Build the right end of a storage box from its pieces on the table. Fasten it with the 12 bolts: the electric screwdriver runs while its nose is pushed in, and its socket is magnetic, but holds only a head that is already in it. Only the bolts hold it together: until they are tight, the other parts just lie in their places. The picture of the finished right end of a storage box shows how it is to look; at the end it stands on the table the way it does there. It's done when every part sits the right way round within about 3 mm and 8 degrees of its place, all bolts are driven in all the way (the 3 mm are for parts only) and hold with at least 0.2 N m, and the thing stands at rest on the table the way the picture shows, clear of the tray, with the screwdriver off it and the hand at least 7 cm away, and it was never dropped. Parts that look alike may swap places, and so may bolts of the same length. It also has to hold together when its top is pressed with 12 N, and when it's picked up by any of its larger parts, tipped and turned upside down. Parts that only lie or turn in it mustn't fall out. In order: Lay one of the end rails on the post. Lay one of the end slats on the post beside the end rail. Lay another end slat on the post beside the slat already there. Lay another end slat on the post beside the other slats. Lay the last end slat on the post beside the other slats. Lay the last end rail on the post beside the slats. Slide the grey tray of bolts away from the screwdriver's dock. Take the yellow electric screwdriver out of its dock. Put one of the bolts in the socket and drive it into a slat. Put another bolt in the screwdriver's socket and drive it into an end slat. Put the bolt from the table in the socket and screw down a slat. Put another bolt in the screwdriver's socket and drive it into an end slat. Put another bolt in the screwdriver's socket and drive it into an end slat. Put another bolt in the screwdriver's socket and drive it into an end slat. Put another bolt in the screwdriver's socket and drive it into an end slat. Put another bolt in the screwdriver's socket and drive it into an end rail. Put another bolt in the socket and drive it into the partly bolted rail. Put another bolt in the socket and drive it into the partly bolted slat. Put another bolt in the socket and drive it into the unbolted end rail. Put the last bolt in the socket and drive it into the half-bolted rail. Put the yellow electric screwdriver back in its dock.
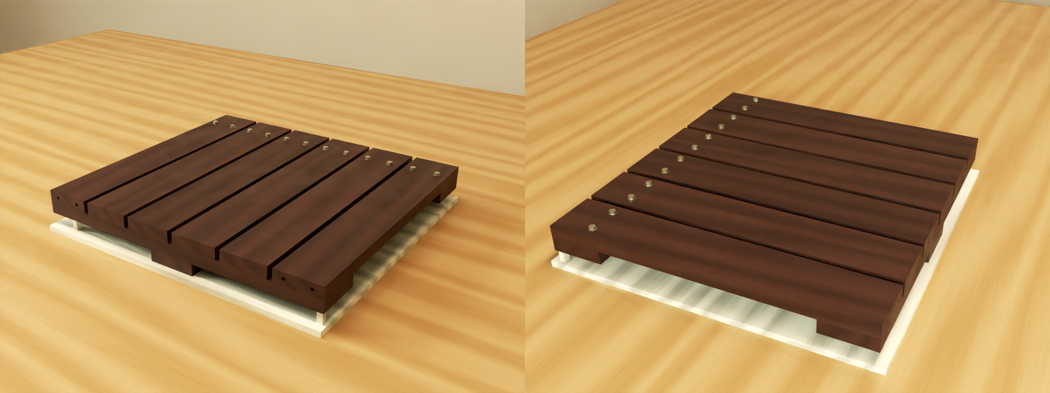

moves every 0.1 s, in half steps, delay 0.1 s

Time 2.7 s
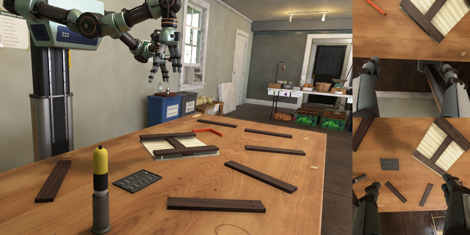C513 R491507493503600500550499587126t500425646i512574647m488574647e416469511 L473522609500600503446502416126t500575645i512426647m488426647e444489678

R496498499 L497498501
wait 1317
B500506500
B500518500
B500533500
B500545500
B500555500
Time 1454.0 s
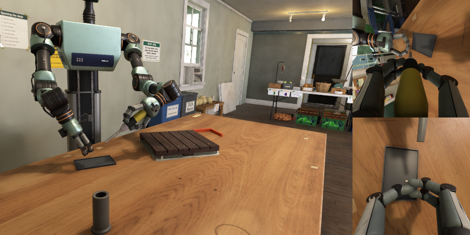C513 R419590481548587509546484413000t500496629i512504630m488502630e348541541 L459565500428550452543586527023t500521645i512481646m488480646e455529596

R503494507547566481500
R503496507548562482500
R504496508550558483500
R506494509553556482500
R508492510547548483500
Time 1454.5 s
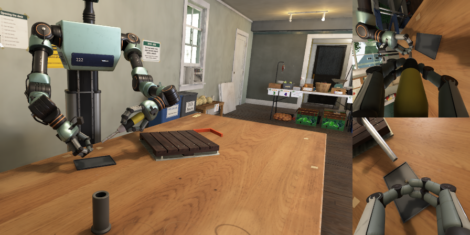C513 R422589482567573511490523403000t500496629i512504630m488502630e340545544 L458566500427548451541588525023t500521645i512481646m488480646e455530597

R513488513534534489500
R516484516522522493500
R516484513
R509490511503502499500
hold
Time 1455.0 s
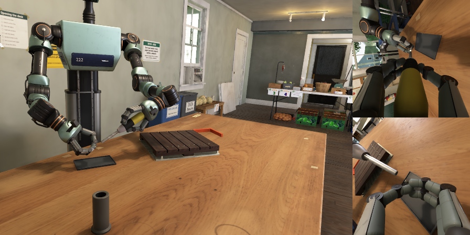C513 R426586484575565510472546416000t500496629i512504630m488502630e340546547 L458566500427548451541588525023t500521645i512481646m488480646e455530597

hold
R499498502
Rm500497498
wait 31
Lt500479492
hold
hold
hold
Lt500479491i500515495
hold
hold
hold
hold
hold
hold
hold
hold
hold
hold
hold
hold
hold
R501496503
R502496504497502501500
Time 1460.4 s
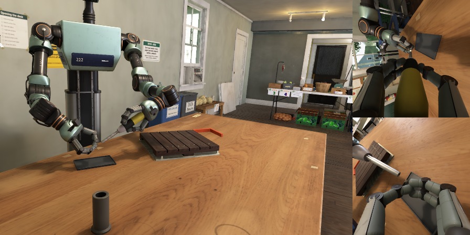C513 R426586485575565511472546416000t500496629i512504630m488502630e340546547 L458566500427548451541588525023t500521645i512481646m488480646e455530597

R505494503494504501500
R509490504492504502500
R509486504489504502500
R508488503489504502500
R505492503
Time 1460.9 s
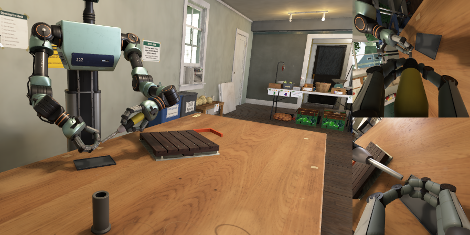C513 R428584485574567503468539414000t500496629i512504630m488502630e341548550 L458566500427548451541588525023t500521645i512481646m488480646e455530597

R504494505
R503494507
R502494504
R502496504
hold
